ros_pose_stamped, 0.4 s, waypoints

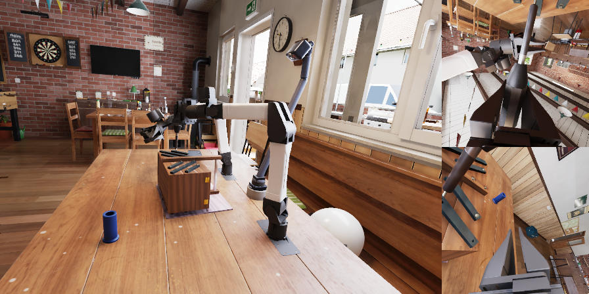R 479 -150 243, 43 87 -24, 43 3 90, 14. L 378 -108 325, 59 -80 -14, 80 60 0, 34. Camera 474 923 483, -28 -93 -24, -96 27 7
right_pose: {position: {x: 0.4791, y: -0.1500, z: 0.2432}, orientation: {x: 0.322, y: 0.719, z: 0.616, w: 0.023}}
right_gripper: {position: 0.0144}
left_pose: {position: {x: 0.3778, y: -0.1081, z: 0.3251}, orientation: {x: 0.339, y: 0.675, z: -0.295, w: 0.585}}
left_gripper: {position: 0.0342}

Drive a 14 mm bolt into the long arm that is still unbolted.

right_pose: {position: {x: 0.4791, y: -0.1499, z: 0.2433}, orientation: {x: 0.322, y: 0.719, z: 0.616, w: 0.022}}
left_pose: {position: {x: 0.3800, y: -0.1109, z: 0.3209}, orientation: {x: 0.340, y: 0.676, z: -0.295, w: 0.583}}
left_gripper: {position: 0.0227}
